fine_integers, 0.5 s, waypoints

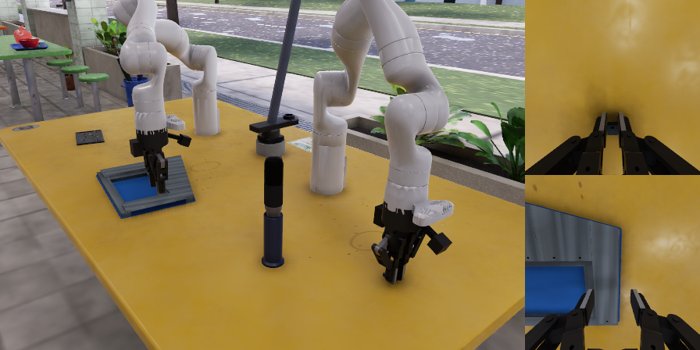R 489 149 72, 0 1 -100, 14 99 1, 51. L 265 722 28, 0 0 -100, 100 -5 0, 15. Camera 914 1144 536, -56 -73 -39, -79 61 0
48858,14898,7153,-2143,-31324,-122,5087,26498,72177,2791,22733,21668,63,1453

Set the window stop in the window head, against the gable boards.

49525,12150,15418,-5765,-30294,-3077,2846,27577,69124,10759,22063,21618,-727,915
